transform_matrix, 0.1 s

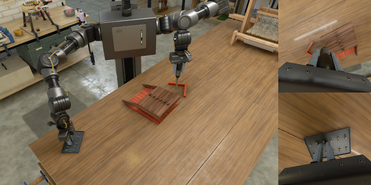R 606 -426 22, 0 0 -100, -98 20 0, 12. L 422 241 279, -1 0 -100, 0 -100 0, 35. Base. Camera 1377 -139 1008, -74 11 -66, 17 98 -3
right matrix: -0.202 -0.979 0.003 0.606 -0.979 0.202 0.005 -0.426 -0.005 -0.002 -1.000 0.022; gripper: 0.012
left matrix: 1.000 -0.002 -0.006 0.422 -0.002 -1.000 -0.004 0.241 -0.006 0.004 -1.000 0.279; gripper: 0.035
base: 0.000 0.000 0.000

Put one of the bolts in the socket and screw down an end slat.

right matrix: -0.200 -0.980 0.004 0.606 -0.980 0.200 0.005 -0.425 -0.005 -0.003 -1.000 0.019
left matrix: 1.000 -0.002 -0.006 0.421 -0.002 -1.000 -0.005 0.241 -0.006 0.005 -1.000 0.279; gripper: 0.025
base: 0.000 0.000 0.001
